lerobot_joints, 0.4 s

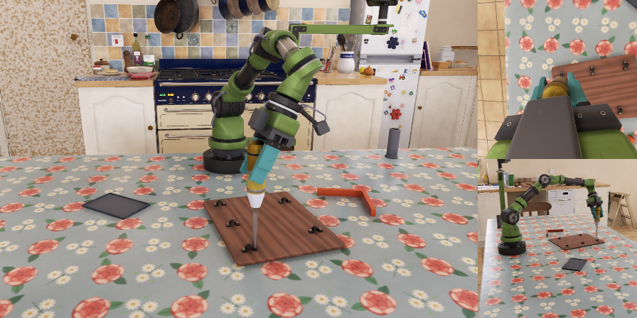R joints -26 48 -31 57 -28 88 57, 564 10 180, 12 -42 -90, -97 -22 -3, 41. Camera 1259 -83 433, -95 9 -31, 9 100 1
{"j1.pos": -25.9, "j2.pos": 48.1, "j3.pos": -31.5, "j4.pos": 57.4, "j5.pos": -28.3, "j6.pos": 87.8, "j7.pos": 57.0, "grip.pos": 43}

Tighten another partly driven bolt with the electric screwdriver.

{"j1.pos": -26.1, "j2.pos": 48.2, "j3.pos": -31.4, "j4.pos": 58.4, "j5.pos": -28.0, "j6.pos": 86.6, "j7.pos": 57.9, "grip.pos": 1}
